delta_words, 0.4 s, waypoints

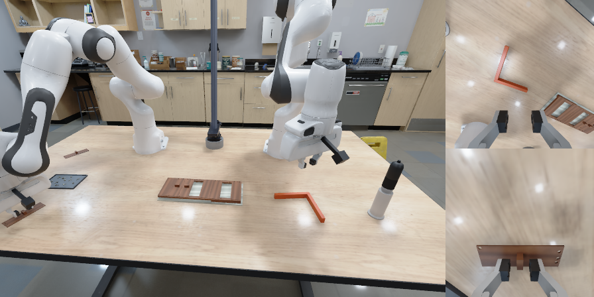R -697 511 541, 0 100 0, -44 0 -90, 24. L 254 332 540, 0 100 0, -91 0 -42, 30. Camera 532, -1 46 89, 100 1 0

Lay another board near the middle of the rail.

R down 5 near 1 tipaway 0 L right 0
